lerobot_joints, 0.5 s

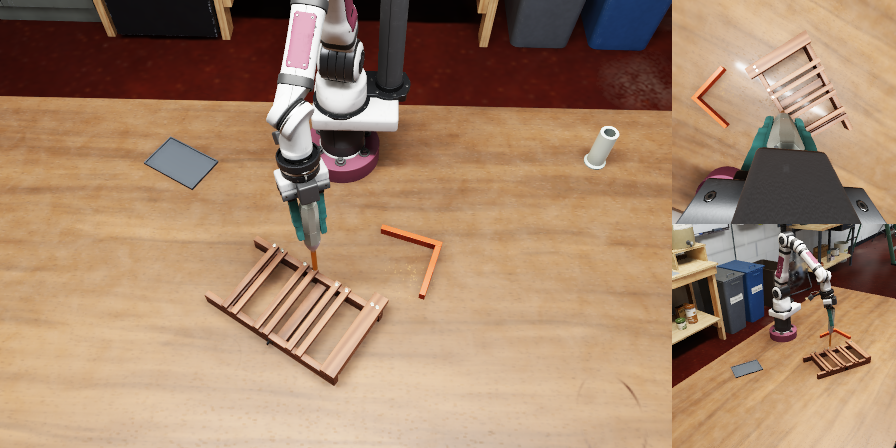R joints 10 6 120 -4 52 -53, 345 -35 208, 19 8 -98, 39 -92 0, 30. Camera 903 62 1084, -55 -5 -84, -6 100 -3
{"j1.pos": 10.4, "j2.pos": 5.6, "j3.pos": 120.3, "j4.pos": -4.3, "j5.pos": 51.9, "j6.pos": -53.4, "grip.pos": 38}

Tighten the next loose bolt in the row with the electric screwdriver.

{"j1.pos": 10.4, "j2.pos": 5.5, "j3.pos": 120.2, "j4.pos": -4.4, "j5.pos": 52.2, "j6.pos": -53.4, "grip.pos": 0}
